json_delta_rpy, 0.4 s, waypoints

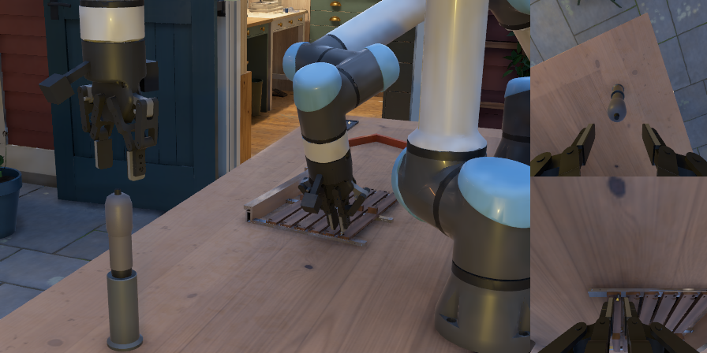R 346 200 51, -6 -38 -92, 99 -14 -1, 12. L 511 643 256, 0 0 -100, 92 -39 0, 63. Camera 13 1418 513, 35 -89 -29, -93 -37 1

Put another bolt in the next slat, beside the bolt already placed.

{"right": {"position": {"x": 17.3, "y": -64.3, "z": 29.2}, "rotation": {"roll": 2.9, "pitch": -0.2, "yaw": -3.5}}, "left": {"position": {"x": -0.1, "y": 0.0, "z": 0.1}}}
